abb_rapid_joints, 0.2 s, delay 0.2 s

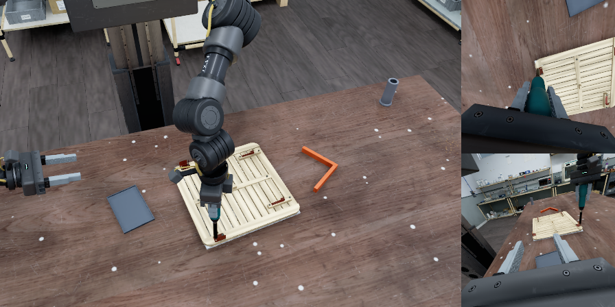R joints 52 59 -90 87 -24 55 -150, 431 -252 217, -8 97 -22, 100 9 1, 59. L joints 88 -10 -134 42 -56 29 -141, 641 62 187, 0 0 -100, -91 40 0, 34. Torso joints 874. Base. Camera 1189 -86 1007, -63 22 -74, 32 95 1
T_ROB_R: MoveAbsJ [51.8,59.0,-89.9,86.8,-23.9,55.4,-149.5], vmax, fine, tool0;
T_ROB_R: g_MoveTo 59.5;
T_ROB_L: MoveAbsJ [87.7,-10.0,-134.2,42.2,-55.6,28.9,-141.4], vmax, fine, tool0;
T_ROB_L: g_MoveTo 34.4;
Set_torso [874.5];
Set_base [0.0,0.0,0.0];

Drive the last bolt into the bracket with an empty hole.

T_ROB_R: MoveAbsJ [51.8,59.1,-89.9,86.9,-23.8,55.4,-149.5], vmax, fine, tool0;
T_ROB_L: MoveAbsJ [87.3,-10.1,-134.4,41.9,-55.4,28.8,-141.4], vmax, fine, tool0;
T_ROB_L: g_MoveTo 0.4;
